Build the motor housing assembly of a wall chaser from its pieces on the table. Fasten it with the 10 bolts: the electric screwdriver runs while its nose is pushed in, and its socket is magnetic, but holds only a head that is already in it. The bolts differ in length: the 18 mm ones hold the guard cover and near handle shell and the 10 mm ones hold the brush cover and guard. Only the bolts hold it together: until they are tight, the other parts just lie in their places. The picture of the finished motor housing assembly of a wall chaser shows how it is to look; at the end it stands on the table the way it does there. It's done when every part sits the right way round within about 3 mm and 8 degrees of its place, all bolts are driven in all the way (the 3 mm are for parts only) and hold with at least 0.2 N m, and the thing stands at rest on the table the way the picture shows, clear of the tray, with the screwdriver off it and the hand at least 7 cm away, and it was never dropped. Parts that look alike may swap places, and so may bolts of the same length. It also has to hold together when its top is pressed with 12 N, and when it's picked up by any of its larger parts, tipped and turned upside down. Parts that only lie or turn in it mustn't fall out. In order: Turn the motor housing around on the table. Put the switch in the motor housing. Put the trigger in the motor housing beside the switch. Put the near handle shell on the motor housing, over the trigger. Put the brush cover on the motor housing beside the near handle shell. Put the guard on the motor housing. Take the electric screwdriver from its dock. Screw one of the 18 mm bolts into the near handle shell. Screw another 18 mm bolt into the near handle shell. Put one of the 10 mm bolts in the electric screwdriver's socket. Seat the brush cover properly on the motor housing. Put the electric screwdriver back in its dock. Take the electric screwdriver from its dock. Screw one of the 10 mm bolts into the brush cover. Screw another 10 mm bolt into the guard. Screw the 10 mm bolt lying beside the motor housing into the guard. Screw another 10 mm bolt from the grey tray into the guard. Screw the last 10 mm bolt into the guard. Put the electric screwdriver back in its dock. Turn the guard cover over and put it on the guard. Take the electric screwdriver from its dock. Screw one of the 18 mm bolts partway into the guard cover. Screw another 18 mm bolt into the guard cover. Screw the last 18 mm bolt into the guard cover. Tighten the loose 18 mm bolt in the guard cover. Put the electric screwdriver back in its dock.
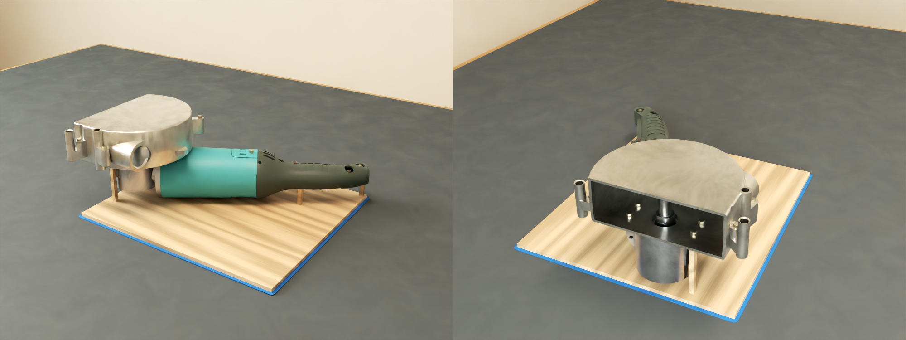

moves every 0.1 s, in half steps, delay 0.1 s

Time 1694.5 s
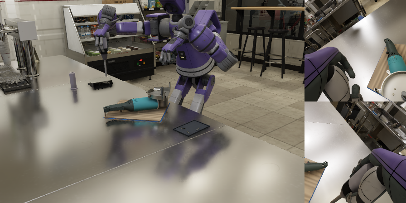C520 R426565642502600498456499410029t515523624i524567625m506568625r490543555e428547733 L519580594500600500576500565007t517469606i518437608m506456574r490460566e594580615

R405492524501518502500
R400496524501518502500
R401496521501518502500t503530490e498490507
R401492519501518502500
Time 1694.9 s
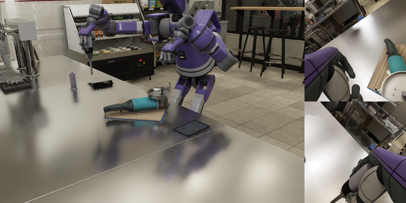C520 R405565647501600499444500417029t515523624i524567625m506568625r490543555e427546736 L519580594500600500576500565007t517469606i518437608m506456574r490460566e594580615

R418490515501516502500
R438492512501512502500
R466496506
hold
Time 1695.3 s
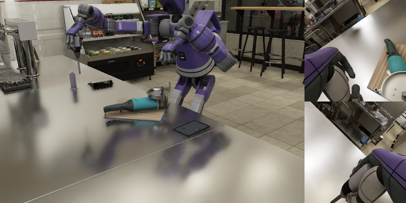C520 R391564649501600500437500422029t515523624i524567625m506568625r490543555e427545734 L519580594500600500576500565007t517469606i518437608m506456574r490460566e594580614

R500496500
hold
hold
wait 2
B500500498
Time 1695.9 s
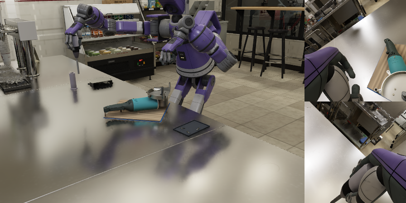C520 R390564649500600500437500422029t515523624i524567625m506568625r490543555e427545734 L519580594500600500576500565007t517469606i518437608m506456574r490460566e594580614

B500500492
B500500481
B500500469
B500500459
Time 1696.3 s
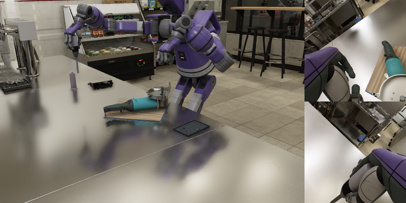C520 R388564656500600500434500425029t515523624i524567625m506568625r490543555e427545737 L513580595500600500578500562007t517469606i518437608m506456574r490460566e591580613

B500500450
B500500442
Rt504530490 B500500433
B500500428
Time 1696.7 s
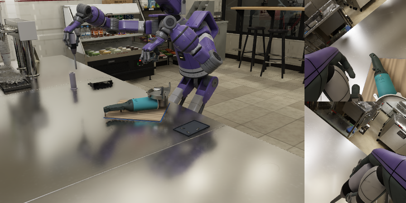C520 R377564688500600500421500438029t515523624i524567625m506567625r490543555e432545762 L489580605500600501589500546007t517469606i518437608m506456574r490460566e567580608

B500500426
Rt503530490 B500500424
B500500423
B500500422
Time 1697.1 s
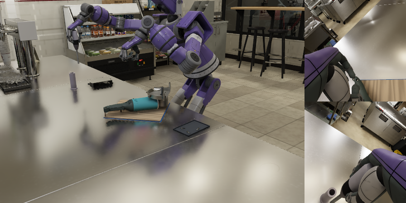C520 R372564725500600499411500455029t515523624i524567625m506567625r490543555e439545783 L465580621500600501596500528007t517469606i518437608m506456574r490460566e546580608

B500500426
B500500430
B500500438
B500500444
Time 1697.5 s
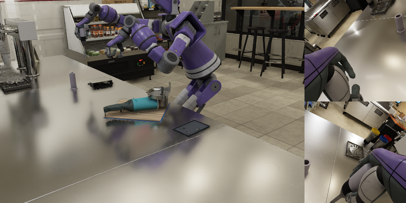C520 R376564769500600499402500478029t515523624i524567625m506567625r490543555e458545812 L442580646500600500600500503007t517469606i518437608m506456574r490460566e513580615

B500500455
B500500464
B500500474
B500500485
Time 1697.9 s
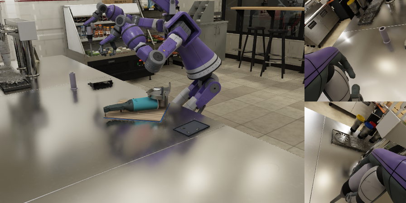C520 R382564790500600499401500490029t515523624i524567625m506567625r490543555e468545823 L433580660500600500600500492007t517469606i518437608m506456574r490460566e500580620

hold
hold
hold
hold
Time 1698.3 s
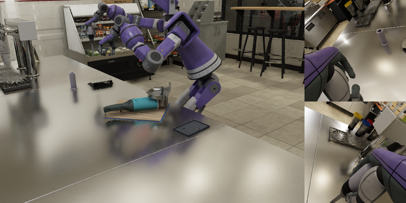C520 R383564791500600500400500491029t515523624i524567625m506567625r490543555e469545823 L432580661500600500600500491007t517469606i518437608m506456574r490460566e499580621

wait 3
Rt502530490
hold
hold
Rt503530490
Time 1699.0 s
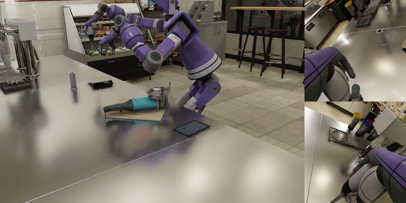C520 R383564791500600500400500491029t515523624i524567625m506567625r490543555e469545823 L432580661500600500600500491007t517469606i518437608m506456574r490460566e499580621

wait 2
Lt500503504i499494503m500500503
Lt500519514i498477508m499494517r500500510
Lt500545513i499455507m498463538r498482537
Lt498555500i501451499m497431534r496439546
Lt496544488i504463493m499422512r496421528
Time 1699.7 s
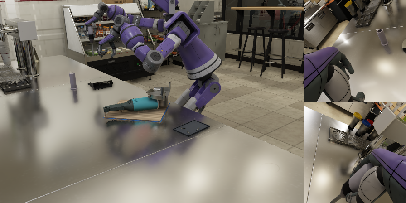C520 R383564791500600500400500491029t515523624i524567625m506567625r490543555e469545823 L432580661500600500600500491046t517490620i516411617m505447596r489459582e499580621

Lt498524486i503478490r500431499
Lt500509492i503489494
Lt501503496r501486493
Lr500496497
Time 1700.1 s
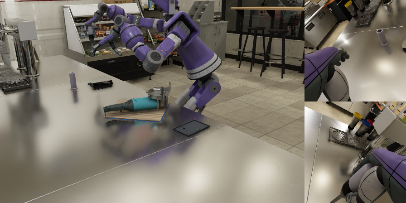C520 R383564791500600500400500491029t515523624i524567625m506567625r490543555e469545823 L432580661500600500600500491096t515535608i520372607m504370609r487373607e499580621

Li501500500
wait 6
Lt500499502i500502502m500502502r500501502
L495510515500506500500t500496505i500505505m500506505r500505505e502494495
L488524532500514500500e499494498
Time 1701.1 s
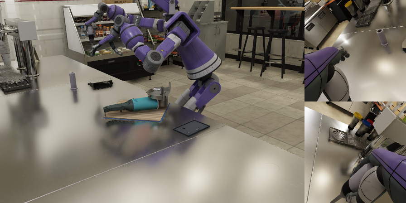C520 R383564791500600500400500491029t515523624i524567625m506567625r490543555e469545823 L432580661500600500600500491096t515536607i521371607m504370609r487370605e499580621

L480536556501524502500t500496503i500506504m500506504r500506505
L473546578501530504500t500497503i500504503
L470552588501534504500t500497502
L470554586503536501500t500499500
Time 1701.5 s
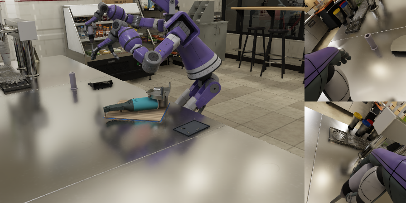C520 R383564791500600500400500491029t515523624i524567625m506567625r490543555e469545823 L428587672499600501597501475096t515531612i521378613m504377614r487376611e496582624

Rt504530490 L467552584503534501500t500494503i500505502m500503501
Rm500487494 L464552588501534504500t500487507i500509504m500505502
L467552589501536504500t500484508i500510504m500506502
Rt503530490 L471552589501536504500
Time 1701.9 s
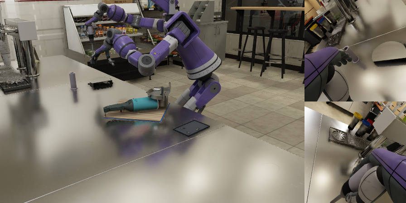C520 R383564791500600500400500491029t515523624i524567625m506567625r490543555e469545823 L420599691499600502587502450096t516524616i521383616m504380616r487377611e490588635

Rm500487495 L470554592503536503500t500511494i500492496m500495498
L469554590503534503500m500494498
L470554592501534504500
L469554595501536504500
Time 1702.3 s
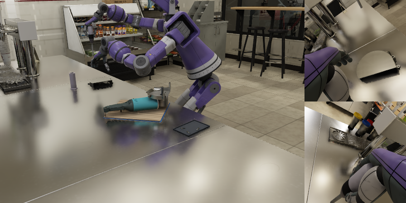C520 R383564791500600500400500491029t516523625i524567625m506567625r490543555e469545823 L412612714498600504568504426096t516527614i521380614m504379615r487377611e481592652

L468552593501534504500i500499500
L469552590503532503500
Rt502530490 L476548573503528503500
L484538544501518504500
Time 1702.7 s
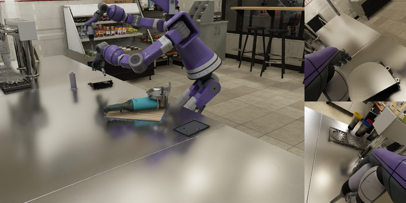C520 R383564791500600500400500491029t516523625i524567625m506567625r490543555e469545823 L406623732498600505549506413096t515529613i521378614m504378615r487377611e476591665

L491524522501510504500
hold
hold
hold
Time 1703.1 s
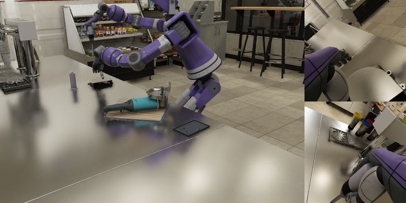C520 R383564791500600500400500491029t515523624i524567625m506567625r490543555e469545823 L404628738496600507541507409096t515529613i521378614m504378615r487377611e474590672

hold
hold
hold
hold
hold
hold
hold
L500500500
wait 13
L500510500
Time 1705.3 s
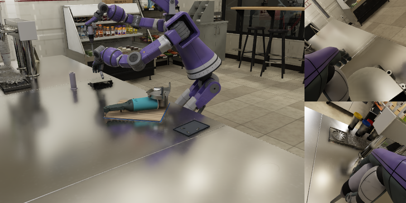C520 R383564791500600500400500491029t515523624i524567625m506567625r490543555e469545823 L404628738496600507541508409096t515529613i521378614m504378615r487377611e474590672

L496524501499500498500
L497538503
L499544504
L501538504500502500500
